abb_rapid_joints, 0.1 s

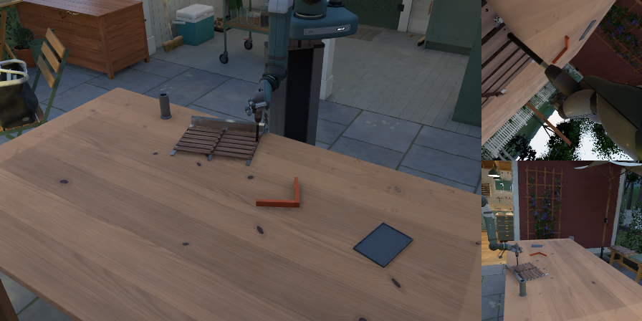R joints 39 61 115 -77 -92, 507 -412 162, 23 -97 -10, 96 24 -13, 0, tips 35 63 103, 20 36 69, 6 35 70. Torso joints 710. Base. Camera 1868 -764 880, -81 20 -55, 25 97 -1
MoveAbsJ [39.4,61.1,114.7,-76.6,-92.4], vmax, fine, tool0;
g_MoveTo 0.0;
Set_thumb [34.9,63.1,102.8];
Set_index [19.8,36.5,69.3];
Set_middle [5.5,34.6,70.1];
Set_torso [710.5];
Set_base [0.0,0.0,0.0];

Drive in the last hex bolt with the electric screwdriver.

MoveAbsJ [37.2,61.6,114.6,-77.4,-100.0], vmax, fine, tool0;
Set_thumb [34.1,65.3,101.5];
Set_index [20.8,46.5,55.4];
Set_middle [6.3,44.4,58.0];
